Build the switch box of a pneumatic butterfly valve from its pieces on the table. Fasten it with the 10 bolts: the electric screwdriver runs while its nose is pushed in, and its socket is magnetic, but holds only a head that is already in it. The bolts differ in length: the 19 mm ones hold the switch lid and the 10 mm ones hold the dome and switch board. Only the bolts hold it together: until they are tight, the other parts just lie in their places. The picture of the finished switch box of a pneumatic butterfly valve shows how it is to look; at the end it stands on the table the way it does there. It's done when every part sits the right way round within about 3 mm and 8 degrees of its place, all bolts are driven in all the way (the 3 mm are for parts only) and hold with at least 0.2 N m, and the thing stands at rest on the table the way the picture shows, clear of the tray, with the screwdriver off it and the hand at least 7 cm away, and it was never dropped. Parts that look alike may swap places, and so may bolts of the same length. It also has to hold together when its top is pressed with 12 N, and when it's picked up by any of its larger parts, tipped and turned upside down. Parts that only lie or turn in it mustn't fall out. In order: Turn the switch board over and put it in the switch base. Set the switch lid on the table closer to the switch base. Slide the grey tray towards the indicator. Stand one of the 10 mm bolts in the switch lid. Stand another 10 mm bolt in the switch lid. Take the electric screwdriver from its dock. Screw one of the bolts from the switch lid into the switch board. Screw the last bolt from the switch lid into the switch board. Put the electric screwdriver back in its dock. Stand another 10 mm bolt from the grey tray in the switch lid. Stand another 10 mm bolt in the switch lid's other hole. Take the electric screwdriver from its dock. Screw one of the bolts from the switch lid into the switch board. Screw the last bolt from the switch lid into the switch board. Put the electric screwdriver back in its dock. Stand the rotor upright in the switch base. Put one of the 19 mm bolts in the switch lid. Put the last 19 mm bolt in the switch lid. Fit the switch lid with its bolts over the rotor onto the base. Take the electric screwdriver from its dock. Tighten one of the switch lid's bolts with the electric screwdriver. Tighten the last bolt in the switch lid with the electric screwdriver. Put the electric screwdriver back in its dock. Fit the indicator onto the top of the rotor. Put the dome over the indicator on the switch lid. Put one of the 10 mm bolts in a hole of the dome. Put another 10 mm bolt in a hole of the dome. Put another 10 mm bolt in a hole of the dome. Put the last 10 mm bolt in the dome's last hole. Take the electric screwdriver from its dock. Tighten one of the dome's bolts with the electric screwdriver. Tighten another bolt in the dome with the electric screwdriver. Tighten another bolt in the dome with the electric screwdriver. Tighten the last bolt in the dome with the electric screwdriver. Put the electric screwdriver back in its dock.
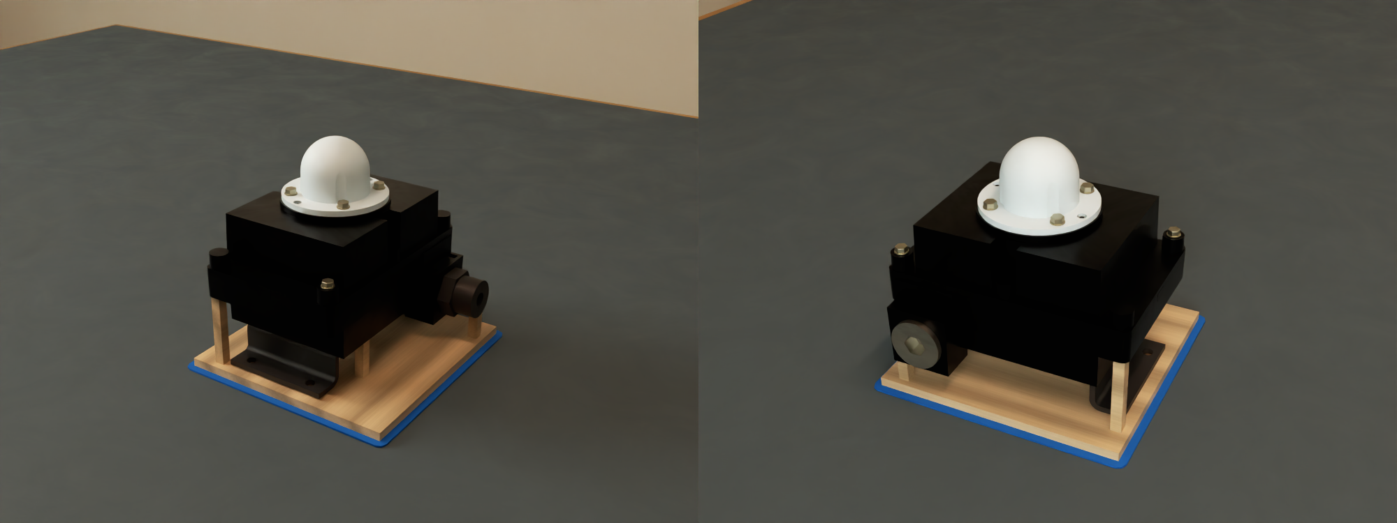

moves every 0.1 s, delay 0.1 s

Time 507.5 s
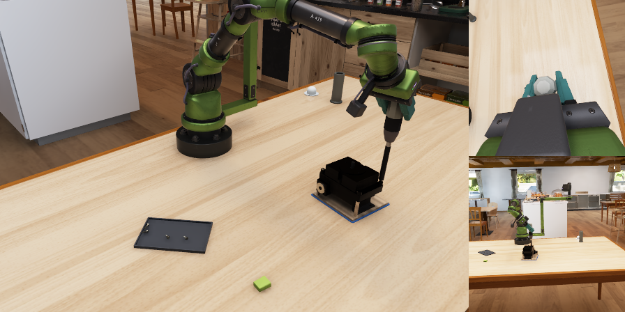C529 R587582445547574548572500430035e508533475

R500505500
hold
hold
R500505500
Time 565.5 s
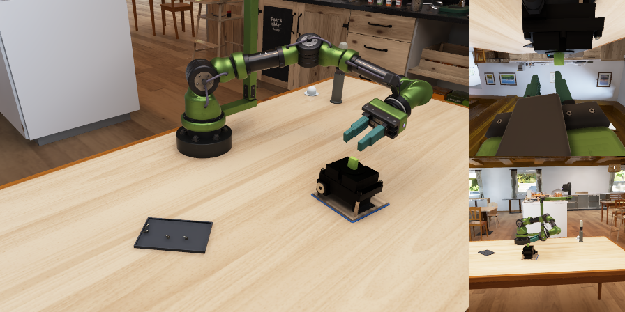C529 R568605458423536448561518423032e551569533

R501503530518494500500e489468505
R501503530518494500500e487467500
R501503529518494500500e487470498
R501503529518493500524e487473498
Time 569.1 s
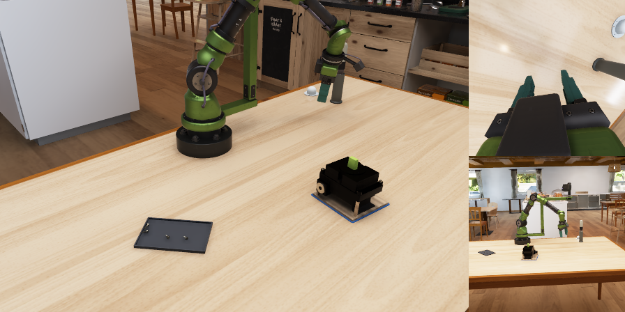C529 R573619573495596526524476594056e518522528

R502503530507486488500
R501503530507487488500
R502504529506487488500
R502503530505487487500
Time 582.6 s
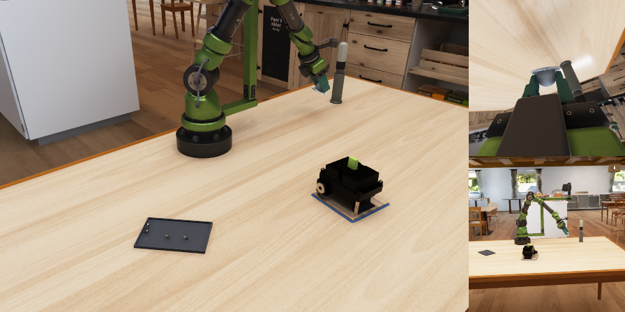C529 R575615583544585529463488592036e514519519

R496491448494518506500
R497491447494518504500
R497492447494518504500
R497493448494519503500
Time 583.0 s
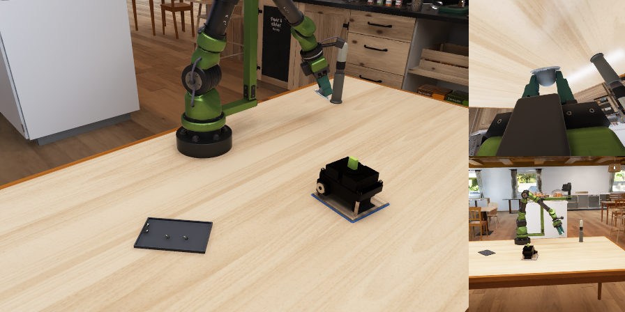C529 R574611560542590510489494599036e503514514

R496494448494519502500
R496494448494518501500
R498494448494518500500
R498494448494519499500
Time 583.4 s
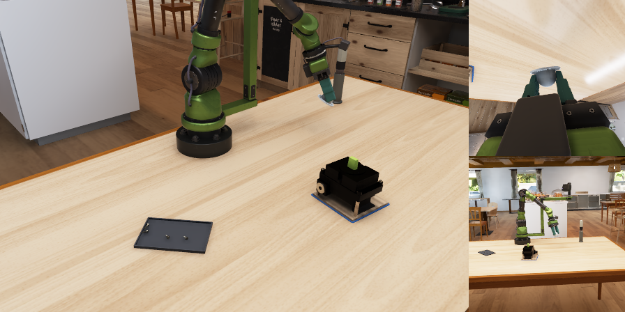C529 R573609538540591492516502599036e493511515

R498493448494519498500
R498493449493518498500
R498494449493517497500
R498495449493517496500
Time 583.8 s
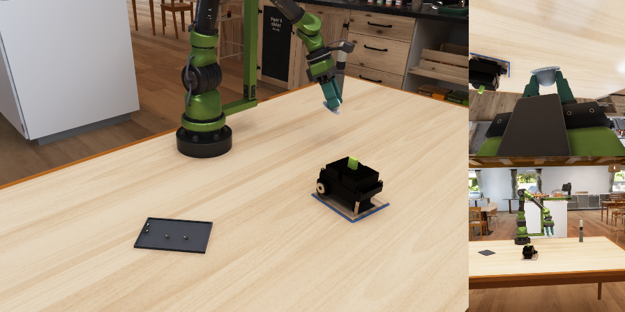C529 R572606516538588473542510590036e489510517

R498495449493518495500
R497496450493518494500
R497497451493517493500
R496498450493516493500
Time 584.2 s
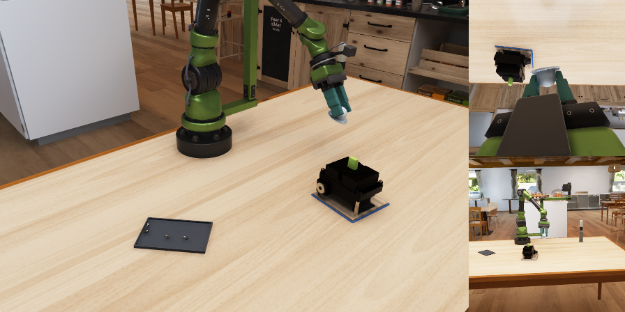C529 R571604494535582455565513575036e489510516

R496498448493516492500
R497498448492515491500
R497499449492515491500
R498500451492514490500
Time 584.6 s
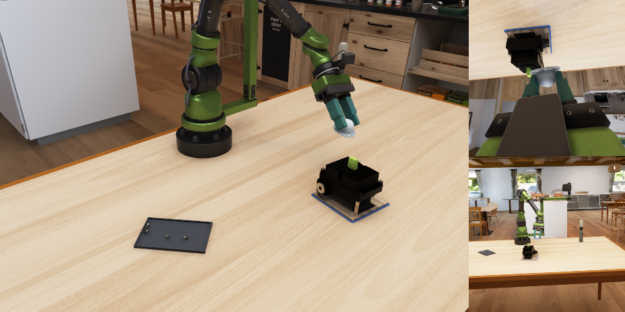C529 R570604472532572439582511556036e492511511

R498502452492513489500
R498505458493512490500
R499509466494509492500
R499511477496506494500
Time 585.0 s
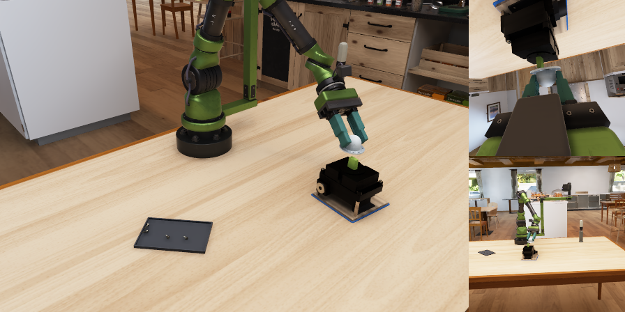C529 R570605452529561426592503539036e498514504

R499512487498503496500e510508485
R499512494
R499511498
R500506500
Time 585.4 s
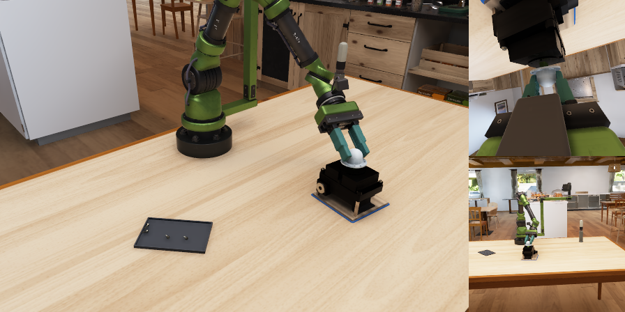C529 R569610447529557423594499535036e503517498

R500503500500501500500
hold
hold
hold
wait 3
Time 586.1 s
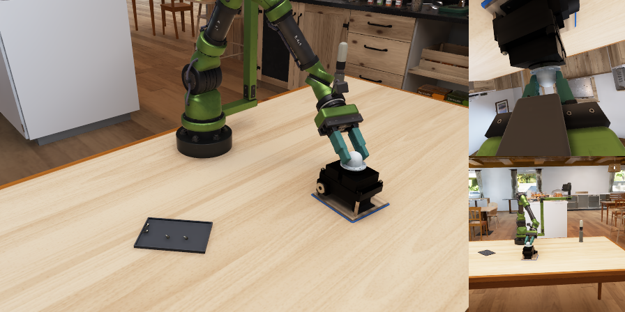C529 R569612447529557423594499534036e504518497

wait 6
R500500500501500501500
R500501500503500501500
R500502500504500501500
R500502500503500502500
R500502500502500501500
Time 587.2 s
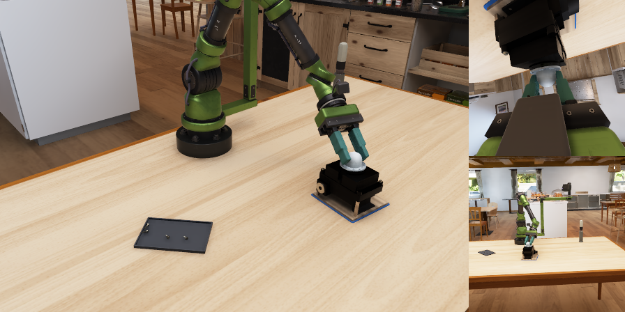C529 R569612447528560425594499534036e503518497

R500503500
R500503500
R500502500
hold
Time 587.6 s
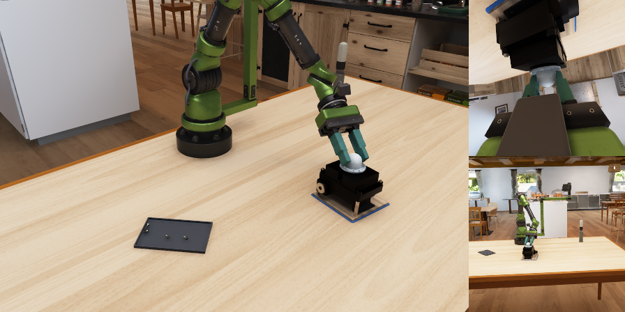C529 R569613447527562426594500534036e504518496

R499502501
hold
hold
hold
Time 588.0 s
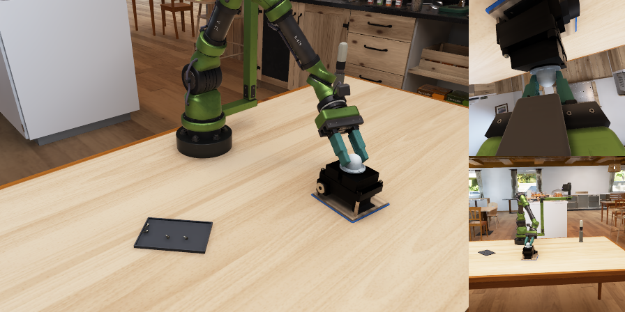C529 R569613447527561426594500534036e504518496

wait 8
R500501501501500501516
hold
hold
hold
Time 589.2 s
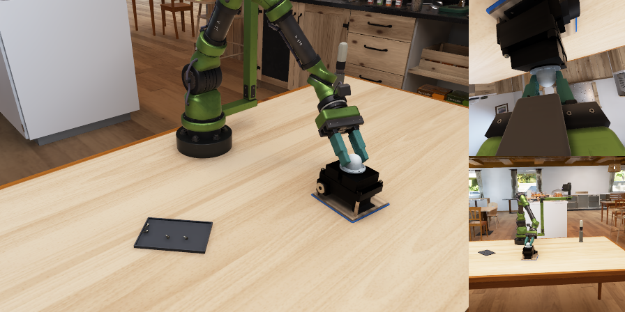C529 R569613447527562426594500534036e504519496

hold
hold
hold
hold
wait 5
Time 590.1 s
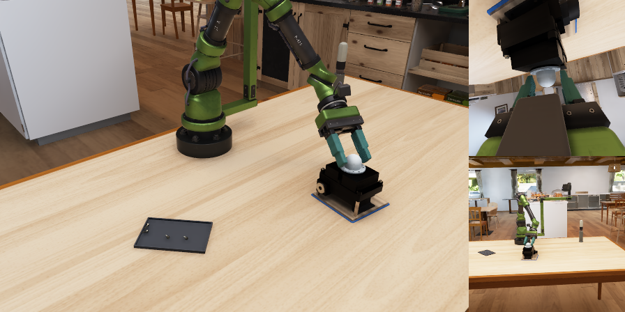C529 R569614447527562426594500534052e504518496

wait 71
R500499500
R500495500
R500491500
R499485499
R498481498501501499500
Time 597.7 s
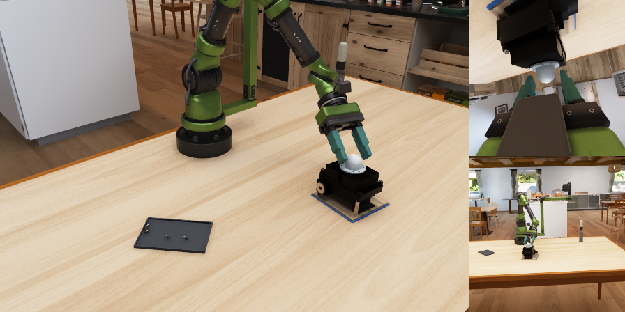C529 R569611447527562427594500535052e503518497

R495482498504503498500
R490487497507505497500
R485494495510508495500
R482500494512510494497
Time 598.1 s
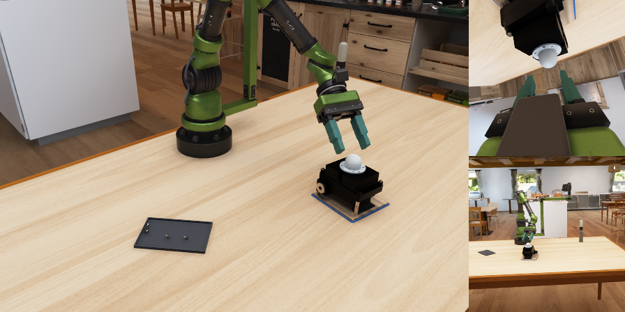C529 R566604446525567430596494529052e496514502

R481503494513512494500
R481504494513513495500
R480505494513514495497
R478506494513514496500
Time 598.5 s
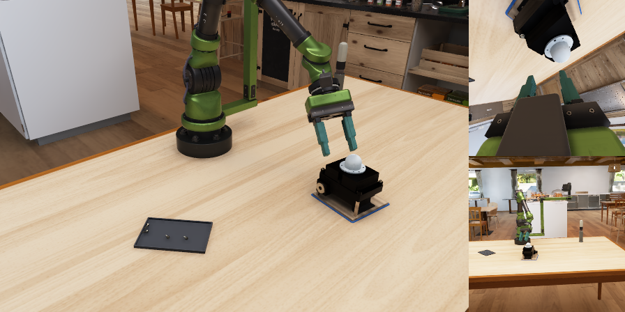C529 R558605443519577440598483509046e491513503

R478506493513514496497
R479506493512515497500
R479506493512515497497
R479507494512515498500
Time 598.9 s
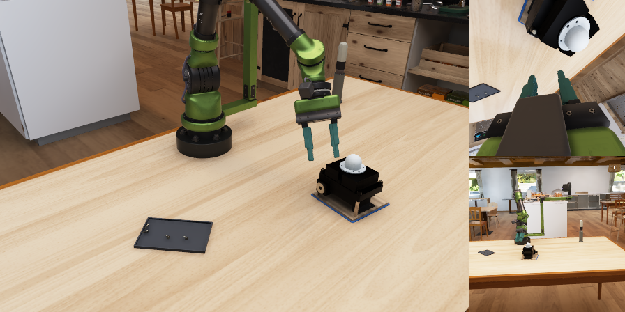C529 R548608440512587452596478484040e488513502

R478506494511516498497
R478506494511516499500
R479506493511516499497
R479506493510517500500
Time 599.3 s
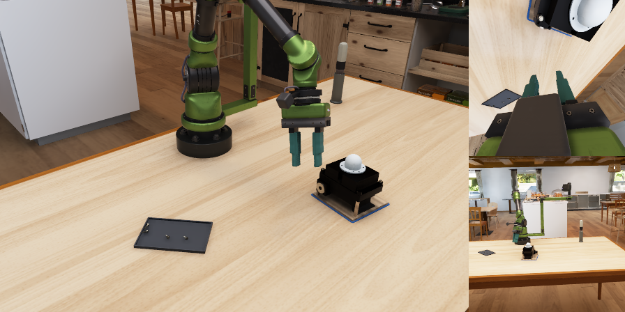C529 R539611437504594465589480458034e486513498

R479506493510517501497
R479507493510517501500
R479506493509517502497
R479506493509517502500
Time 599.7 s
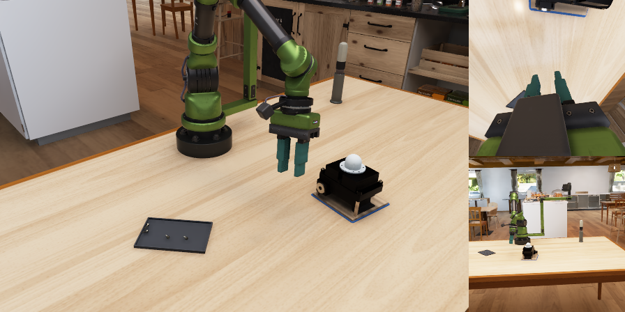C529 R530613434496598480575489435028e486515493

R479506494509517503497
R478506494508517504500
R478506494508517505497e497508483
R479506494507517505500
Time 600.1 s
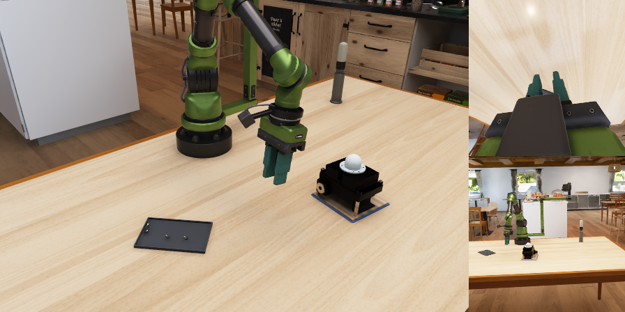C529 R521616431488599494556502417022e486518486

R479506494507517505497
R478506494507517506500
R478506494507517507500
R479506493506517507500
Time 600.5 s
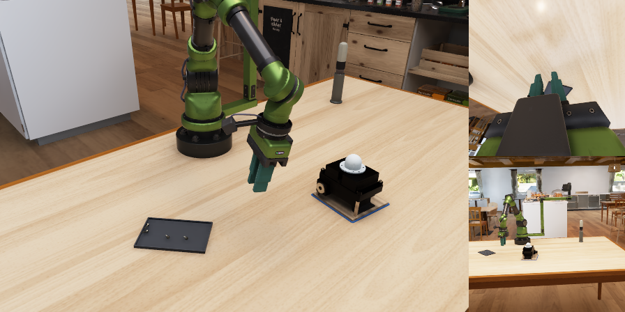C529 R511619428480598509532515407019e485522479

R480506493506517508500
R480506494506517509500
R479506494505516509500
R479506494505515510500
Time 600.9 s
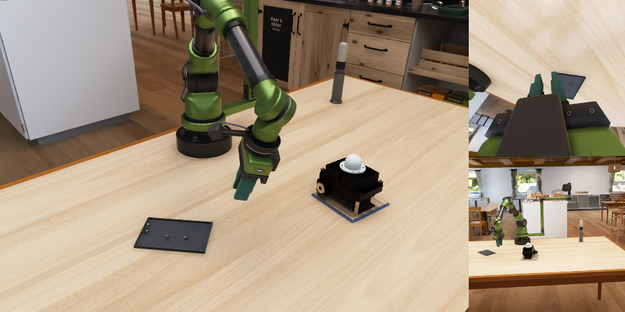C529 R502621425472593524505526404019e486527472

R479506495505516511500
R479506494504516511500
R478506494504515511500
R479506494504514512500
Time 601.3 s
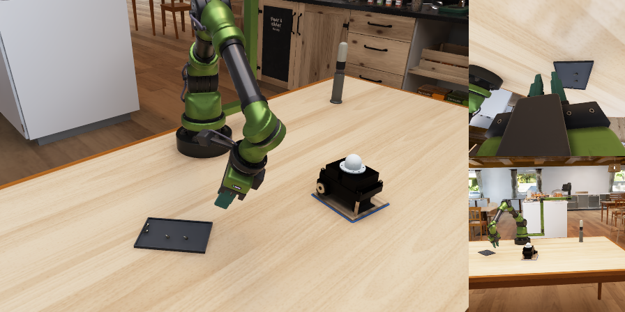C529 R493624423465586537478531407019e488534465

R479506493503514513500
R479506493503514513500
R479506493503514513500
R480506493503513514500
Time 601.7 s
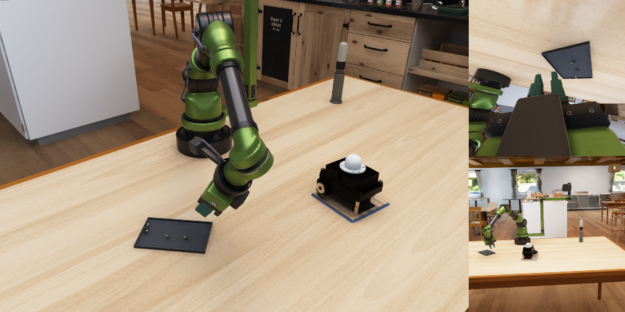C529 R484626420459577549453529416019e490543458

R480506493503512515500
R479506493503512515500
R479506493502512515500
R479507493502511515500
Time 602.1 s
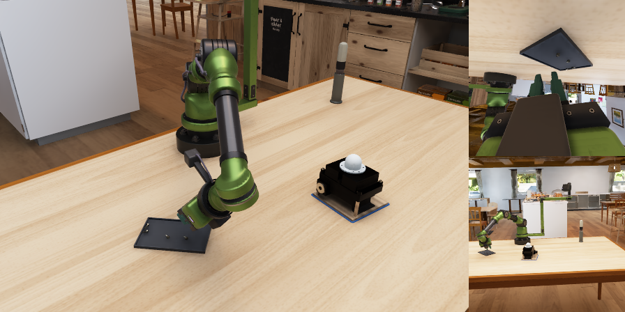C529 R475629417454565560433519428019e492555452

R480508493502509515500
R482510493502508515500
R486510495501506512500
R490510497500504508500
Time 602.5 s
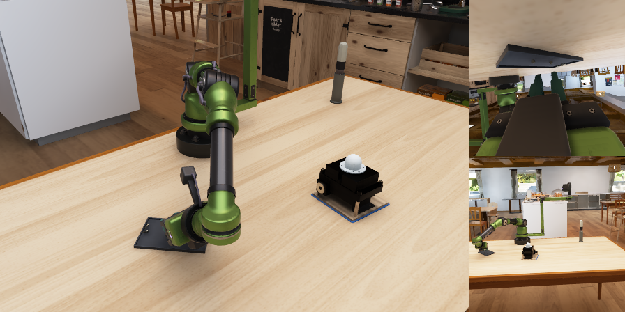C529 R467632414450553569421504439019e492571447

R494507498500502504500
R498506499
R500503499
R500501499500500500500
